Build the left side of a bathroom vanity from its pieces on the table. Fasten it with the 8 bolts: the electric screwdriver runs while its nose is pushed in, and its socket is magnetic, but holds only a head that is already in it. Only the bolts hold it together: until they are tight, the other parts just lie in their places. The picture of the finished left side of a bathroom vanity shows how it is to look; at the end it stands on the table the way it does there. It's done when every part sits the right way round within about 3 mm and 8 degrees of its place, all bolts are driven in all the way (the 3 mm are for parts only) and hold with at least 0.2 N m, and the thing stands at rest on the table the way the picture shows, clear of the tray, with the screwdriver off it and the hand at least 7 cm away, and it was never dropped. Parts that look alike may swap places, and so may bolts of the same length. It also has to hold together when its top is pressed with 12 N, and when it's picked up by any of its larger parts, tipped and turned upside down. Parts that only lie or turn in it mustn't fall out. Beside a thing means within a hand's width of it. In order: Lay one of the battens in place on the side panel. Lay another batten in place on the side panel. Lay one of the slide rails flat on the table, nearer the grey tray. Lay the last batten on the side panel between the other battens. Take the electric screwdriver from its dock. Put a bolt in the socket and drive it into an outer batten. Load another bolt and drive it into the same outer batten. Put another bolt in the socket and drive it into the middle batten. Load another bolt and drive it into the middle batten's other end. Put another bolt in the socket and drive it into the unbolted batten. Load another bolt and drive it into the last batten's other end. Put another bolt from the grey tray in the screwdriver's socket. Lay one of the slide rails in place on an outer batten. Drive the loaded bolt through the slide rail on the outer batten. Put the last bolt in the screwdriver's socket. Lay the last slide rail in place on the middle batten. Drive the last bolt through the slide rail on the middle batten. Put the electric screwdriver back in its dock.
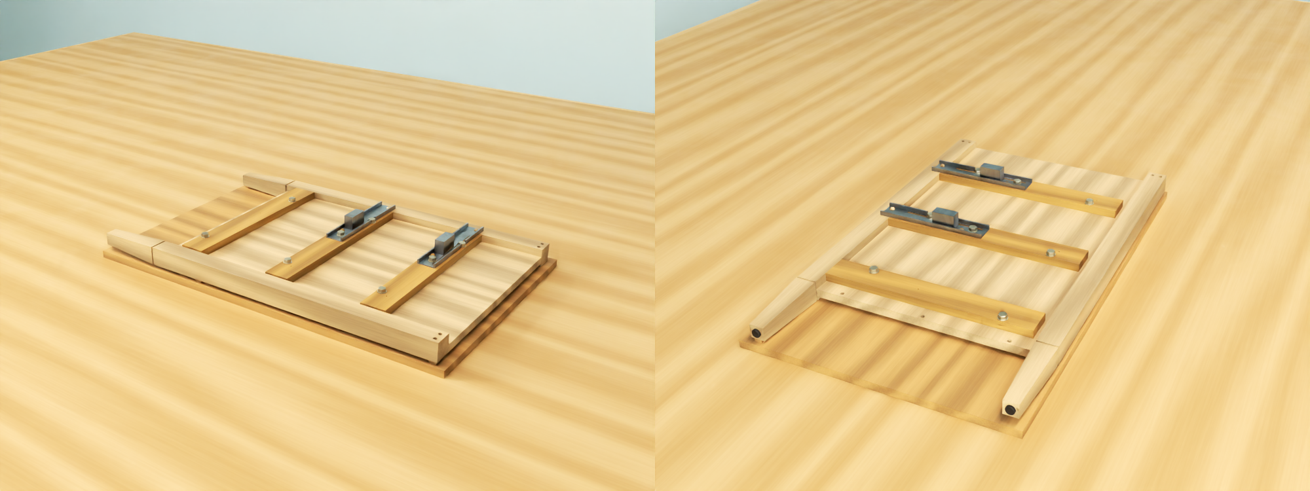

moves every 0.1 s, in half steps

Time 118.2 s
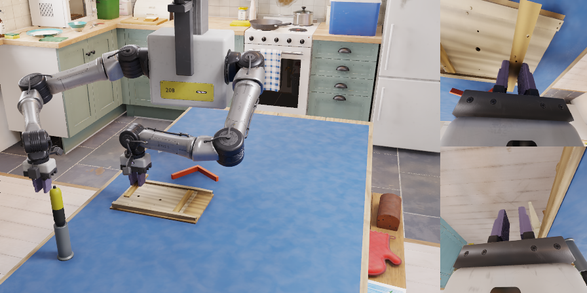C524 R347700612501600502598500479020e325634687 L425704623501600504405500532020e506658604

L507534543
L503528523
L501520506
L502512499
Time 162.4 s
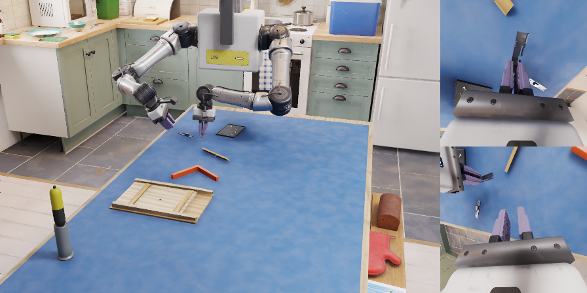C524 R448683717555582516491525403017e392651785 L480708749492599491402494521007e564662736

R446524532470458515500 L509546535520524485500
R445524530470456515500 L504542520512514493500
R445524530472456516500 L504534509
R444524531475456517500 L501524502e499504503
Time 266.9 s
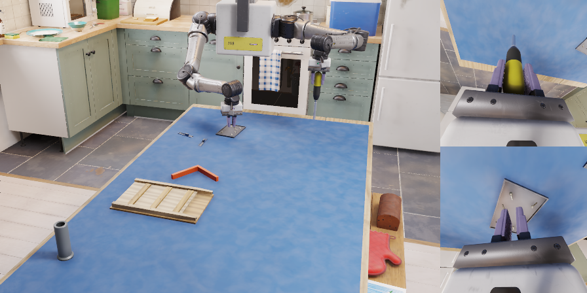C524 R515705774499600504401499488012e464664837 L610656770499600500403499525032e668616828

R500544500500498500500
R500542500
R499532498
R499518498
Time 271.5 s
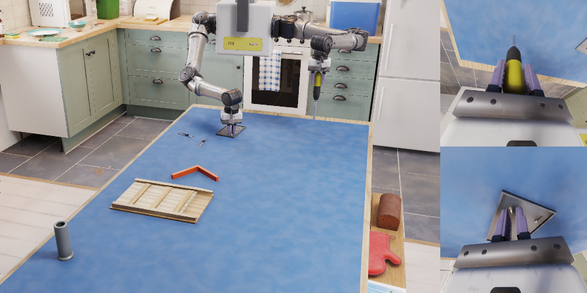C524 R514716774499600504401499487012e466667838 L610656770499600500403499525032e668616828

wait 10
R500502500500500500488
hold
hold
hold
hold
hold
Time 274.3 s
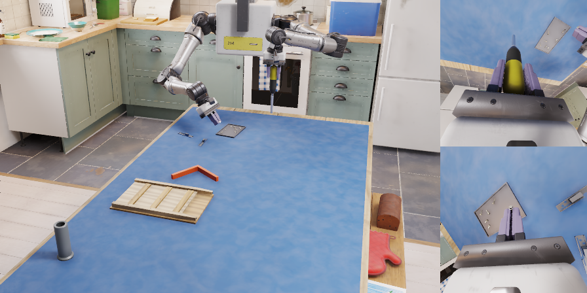C524 R499702773556578471426530439001e436674858 L559649770499600501403499525032e635617801

R463478496456480469500 L394482502e412476462
R462478497457480471500 L394484502e411460466
R462478497455482471500 L395480499
R464478498452484470500 L395480499
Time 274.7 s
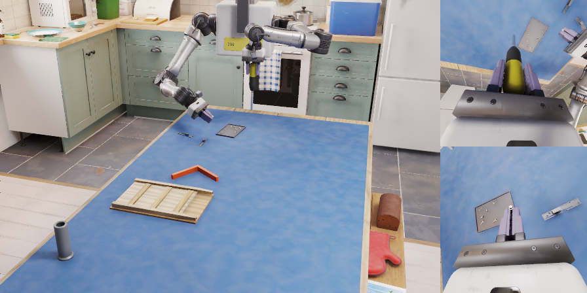C524 R490696773578547458444519419001e431679868 L533644771499600501403499525032e615611794

R464476498454488474500 L396478501
R469482498460490478500 L395482499
R476486499469494483500e523518518 L395482499e395480495
R484490498478498490500 L393482500
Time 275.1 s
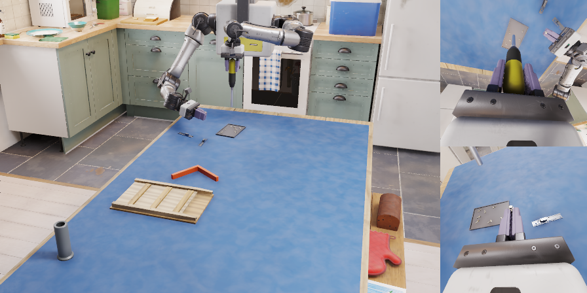C524 R484693773585524453451505413001e434684875 L513641771499600501403499525032e592608791

R493494499487498495500 L392482501
L393484500
R498500501 L402484501
L415490500
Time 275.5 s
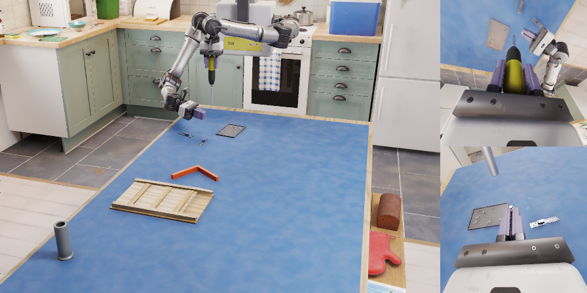C524 R482692773586519453452501412001e435685875 L488638771499600501403499525032e569604794

L439502500
L470516500e470500511
L492518497
L501508497
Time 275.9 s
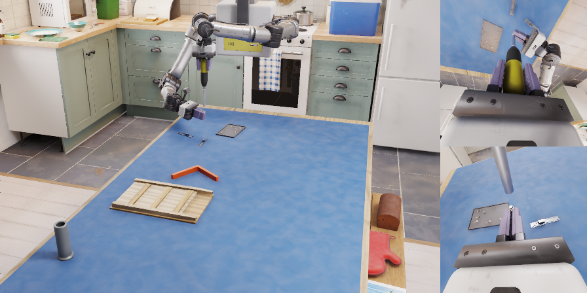C524 R483692773586519453452501412001e435685875 L482641771499600501403499525032e560604798

hold
hold
hold
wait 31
L501506502
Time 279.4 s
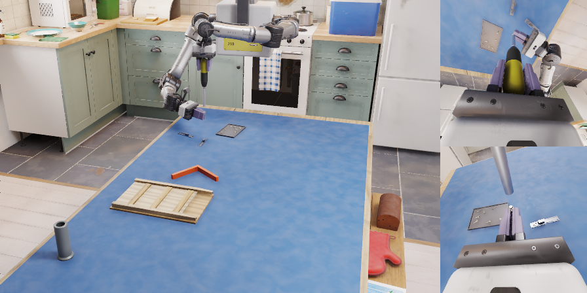C524 R483692773586520453452501412001e435685875 L482641771499600501403499525032e560604797

L502516506
L504520505
L503518501
L499514498
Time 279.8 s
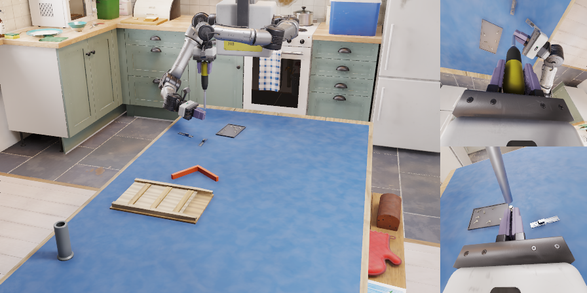C524 R483692773586520453452501412001e435685875 L482645772499600501403499525032e561607797

R499498498 L499510498
L500506500
L500506500
hold
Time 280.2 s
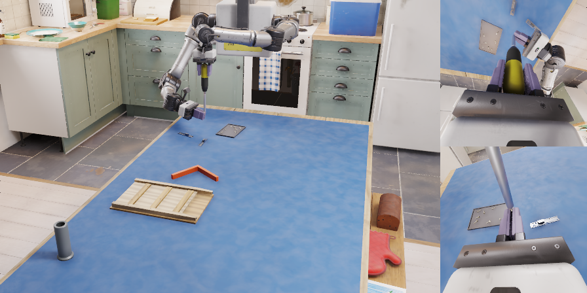C524 R483692773586520453452501412001e435685875 L482647772499600501403499525032e561608797

R500498500499500498500 L499502498
L501502497
L504502498
L503502501
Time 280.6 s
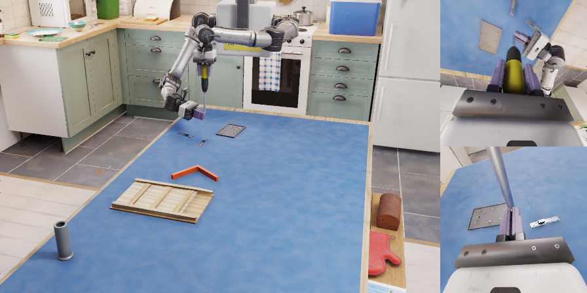C524 R483692773586519453452502412001e435685875 L482647772499600501403498525032e562608797

L502502504
L497502503
L496502502
L496502500
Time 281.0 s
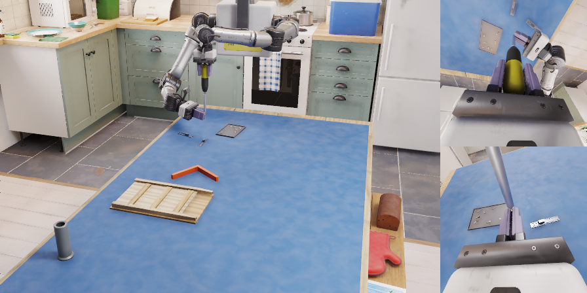C524 R483692773586519453452501412001e435685875 L482647772499600501403499525032e561608797

L497502497
L498502496
L500502496
hold
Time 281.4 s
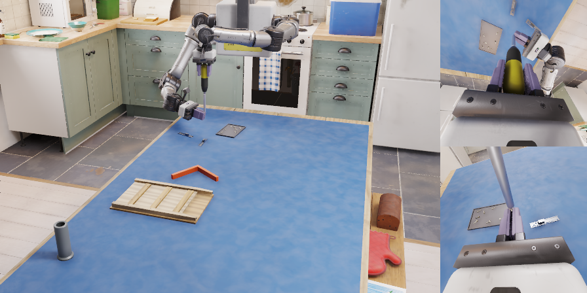C524 R483692773586519453452502412001e435685875 L482647772499600501403499525032e561608797

hold
L499502498
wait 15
L501502502
L500502504
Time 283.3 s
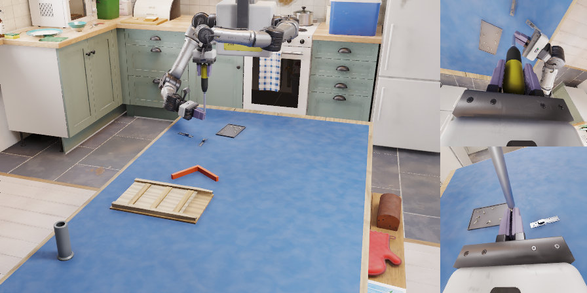C524 R483692773586519453452501412001e435685875 L482647772499600501403499525032e561608797

L500502504
hold
L499502503
hold
L499502503
L499502503
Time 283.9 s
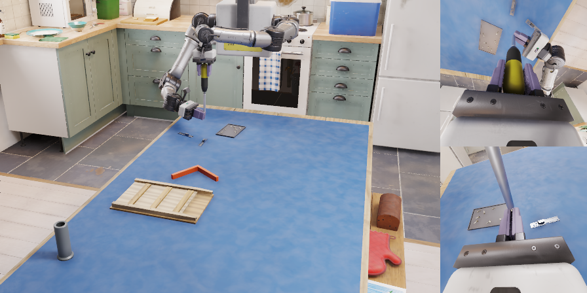C524 R483692773586519453452501412001e435685875 L482647772499600500403499525032e561608797

L499502503
hold
hold
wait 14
L500500500503502501500
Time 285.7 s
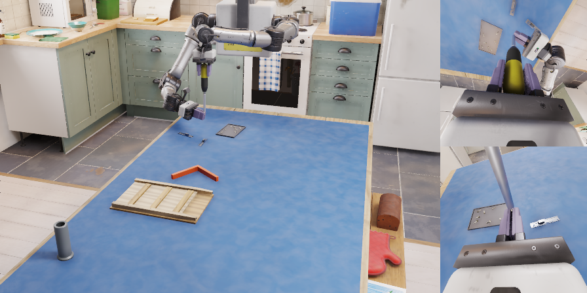C524 R483692773586519453452501412001e435685875 L482647773499600500403499525032e561608797

L501500497503512501500
L501502497503520501500
L499502498502526499500
L500502500500530500500
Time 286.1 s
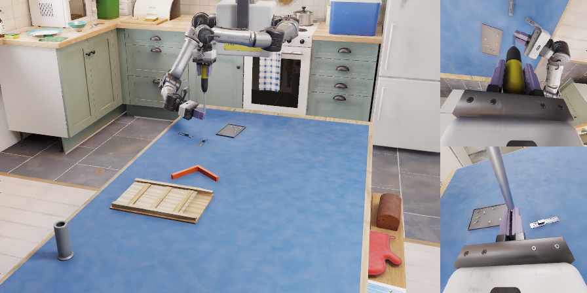C524 R483692773586519453452501412001e435685875 L482647772499600501407499538032e561609797

L500500500500532500500
L502500499502532499500e502494499
Re503496501 L500498500500530500500
L499498498500530500500
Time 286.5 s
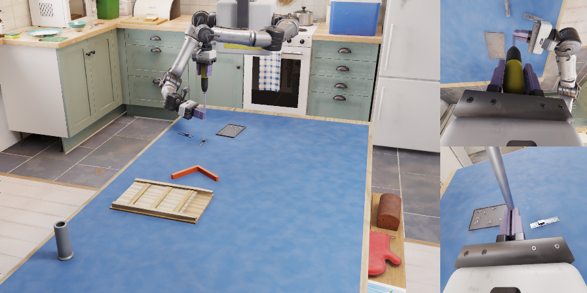C524 R483691773586519453452501412001e435684875 L482647773499600500419499559032e561608797

L500500500502530499500e498498501
Re498498501 L500494500500524500500
L499498498500506500500
L500500500500492500500
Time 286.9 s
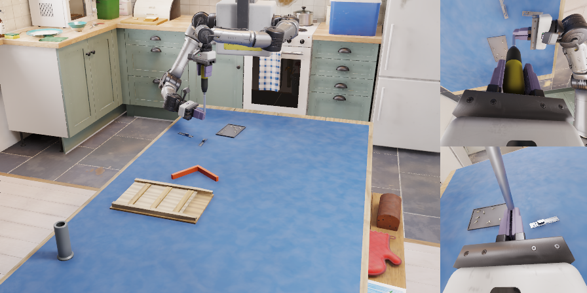C524 R483692773586519453452501412001e435685875 L482647773499600501429499570032e561609797

L500496500500492500500
hold
hold
hold
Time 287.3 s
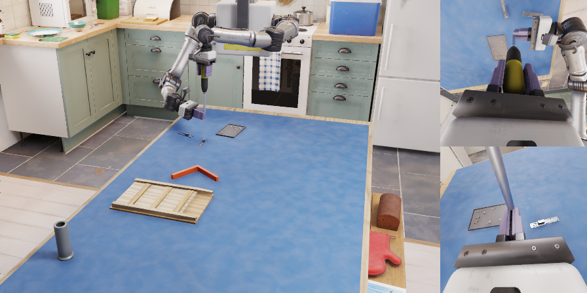C524 R483692773586519453452501412001e435685875 L482647773499600501426499568032e561609797

hold
L500498500
R500500500
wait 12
L500496500500494500500
L500496500500484500500
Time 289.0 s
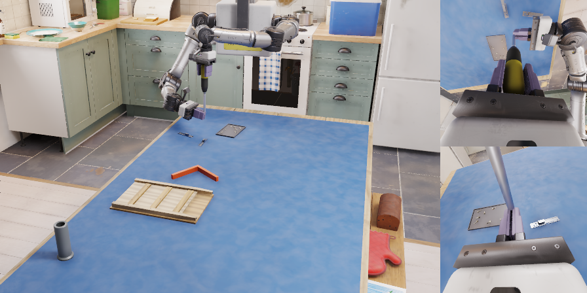C524 R483692773586519453452501412001e435685875 L482647773499600501425499566032e561609797

L500496500500480500500e500492500
L500498500500478500500
L500498500500476500500
L499496498500476500500
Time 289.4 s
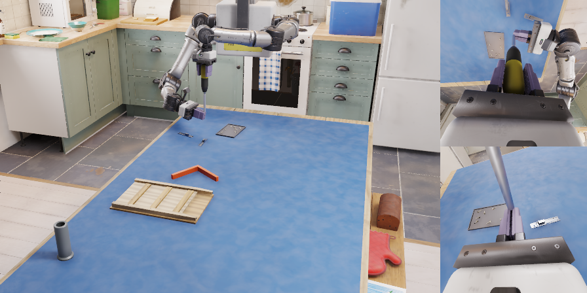C524 R483692773586519453452501412001e435685875 L482647773499600501415499553032e561608797

L499498498500482500500
hold
hold
hold
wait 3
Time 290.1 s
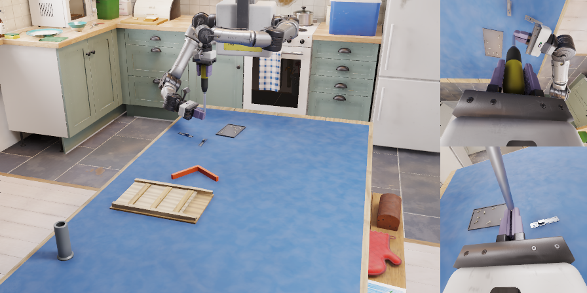C524 R483692773586519453452501412001e435685875 L482647773499600501411499546032e561608797

hold
hold
hold
hold
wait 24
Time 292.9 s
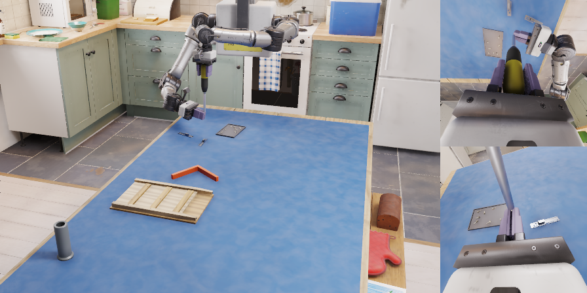C524 R483692773586519453452501412001e435685875 L482647773499600501411499546032e561608797

hold
hold
hold
hold
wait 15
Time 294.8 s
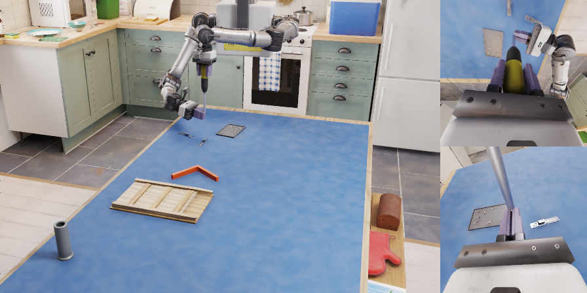C524 R483692773586519453452501412001e435685875 L482647773499600501411499546032e561608797

hold
hold
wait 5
R500500500500500500514
R500500500500500500509
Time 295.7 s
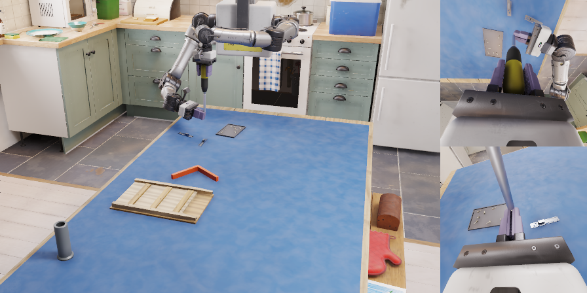C524 R483692773586519453452501412001e435685875 L482647773499600501411499546032e561608797

hold
hold
hold
hold
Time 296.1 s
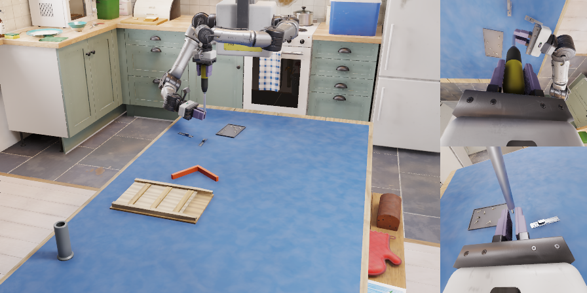C524 R483692773586519453452501412010e435685875 L482647773499600501411499546032e561608797

hold
R494504502503500501500 L503490501
R488510507506502499503 L507478501
R496512511518504497500 L529480501
R512510508535508496500 L561496504
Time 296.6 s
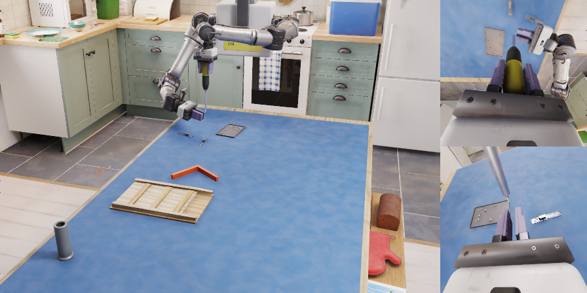C524 R481694774586521453451508413010e433685877 L484644773499600501411499546032e564607796

R527506506546510496500 L589510503
R531504506552514495500 L600512505e604510479
R529506507554518494500e489482489 L603512506
R529508507554518494500 L603514506e603512493
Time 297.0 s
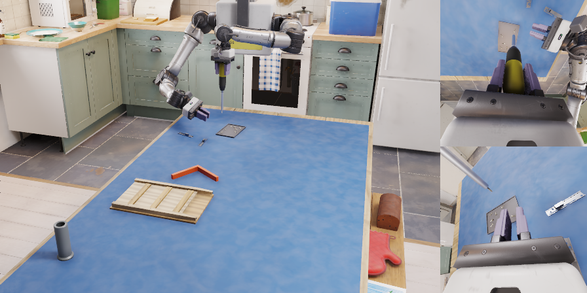C524 R487695775582535455443540428013e430680875 L505646774499600500411499546032e586610791

R531512511555520496500e492494486 L603518506
R529504507553522497500 L602510504e600508505
R529508507553524497500 L601516502
R529502507551526498500 L602510504
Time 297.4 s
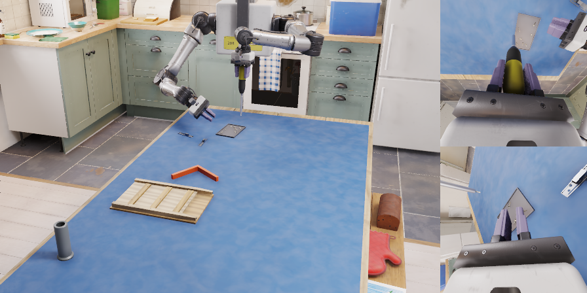C524 R494697777576551460436565460013e430679871 L527650775499600500411499546032e608613792

R529506507551528498500 L603514506
R530506509549530498500 L603514506
R530506509548532499500 L603514506e593502534
R529506507548534499500 L603514506
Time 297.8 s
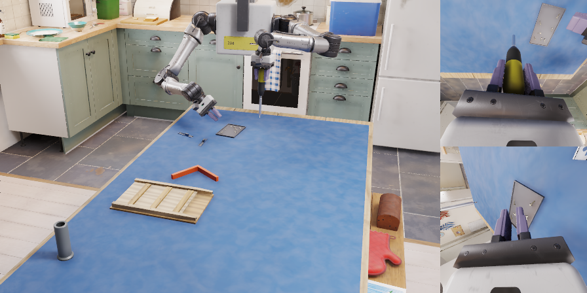C524 R500698779568564465432574502013e432677867 L550653776499600500411499546032e630615798

R529506507548534499500 L594514505
R532506508546536500500 L580510503
R529506507545538503500 L559506501
R529506507543538503500 L539502501
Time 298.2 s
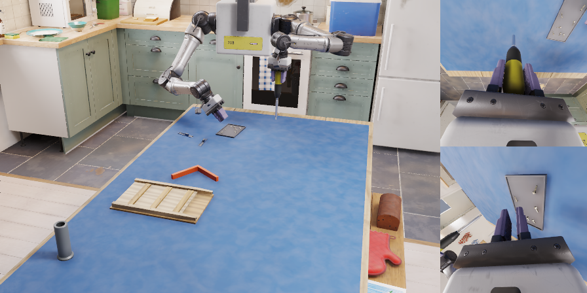C524 R507700780559575471439565544013e438678863 L567656777499600501411499546032e645616807

R529506507542540506500e534512479 L522500501
R530506509540542507500 Le506496504
R531504511539542505500
R527504508537542506500
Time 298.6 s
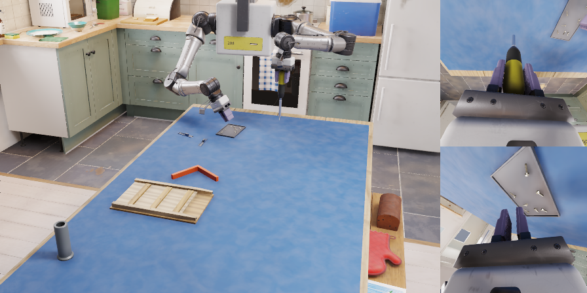C524 R513701783549585479456544578013e446679858 L570656777499600500411499546032e647616808

R527506508536544508500
R530504509534546509500
R530504509533546510500
R528504510531546511500
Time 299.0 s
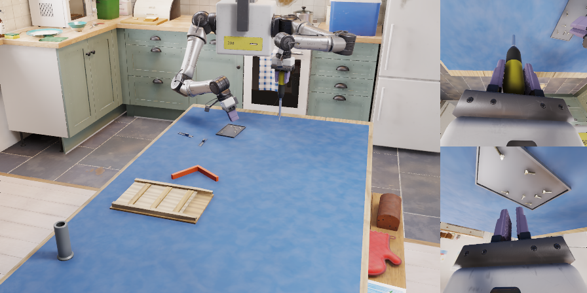C524 R518702784539591487481522596013e455680854 L570656777499600501411499546032e647616808

R525504509527544512500
R522504506523538512500
R518502506517530508500
R512500503511520506500
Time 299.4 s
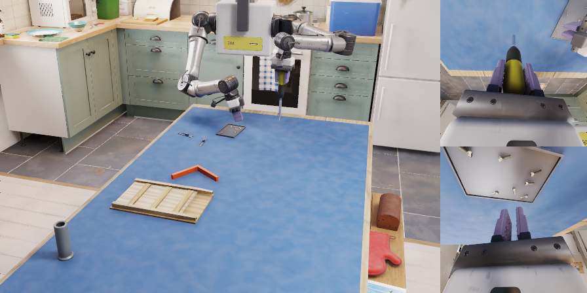C524 R524703787527596495512501599013e463680852 L570656777499600501411499546032e647616808

R505500502506510504500
hold
R500500500
hold
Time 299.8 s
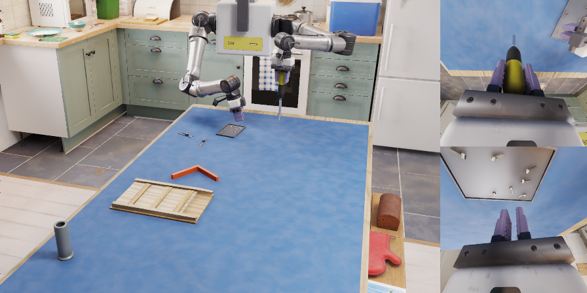C524 R525703787525597497517499599013e465680851 L570656777499600501411499546032e647616808

hold
hold
hold
hold
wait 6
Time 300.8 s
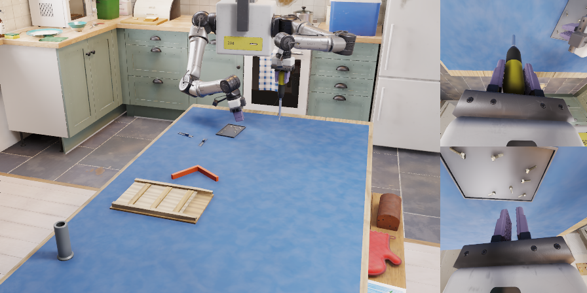C524 R525703787525597497517499599013e465680851 L570656777499600501411499546032e647616808

hold
hold
hold
hold
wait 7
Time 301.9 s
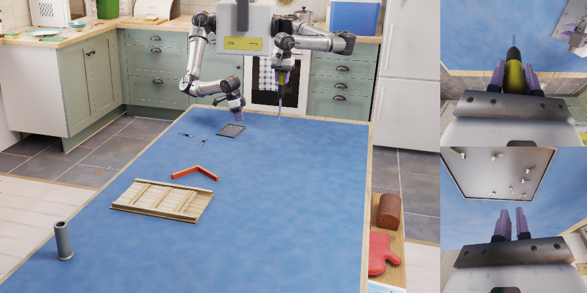C524 R525703787525597497517499599013e465680851 L570656777499600501411499546032e647616808

hold
hold
hold
hold
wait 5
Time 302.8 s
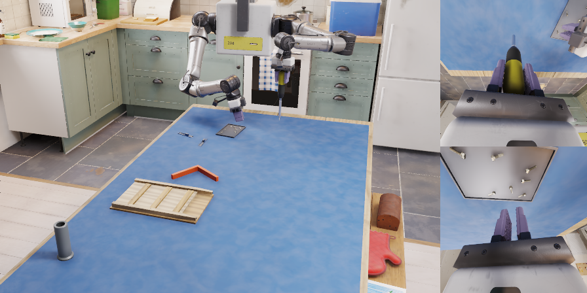C524 R525703787525597497517499599013e465680851 L570656777499600501411499546032e647616808

hold
hold
hold
hold
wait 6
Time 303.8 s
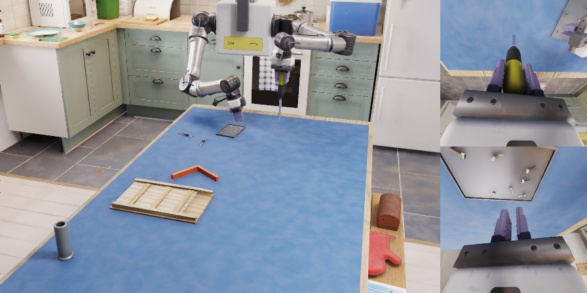C524 R525703787525597497517499599013e465680851 L570656777499600501411499546032e647616808

hold
hold
hold
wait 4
R500508500500502500500
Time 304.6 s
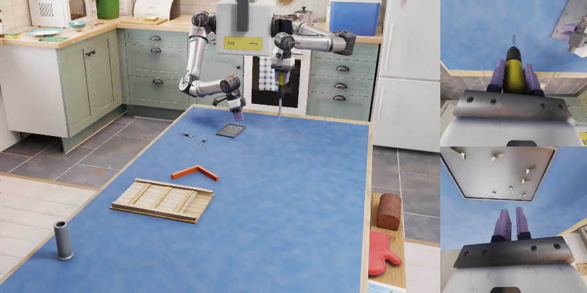C524 R525703787525597497517499599013e465680851 L570656777499600501411499546032e647616808

R500524500500504500500
R500540500500506500500
R500546500500506500500
R500542500
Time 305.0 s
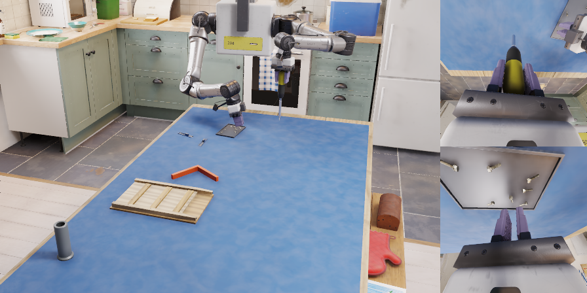C524 R525711787525597496521499598013e465682853 L570656777499600501411499546032e647616808

R502532499
R502518499
R500506500
hold
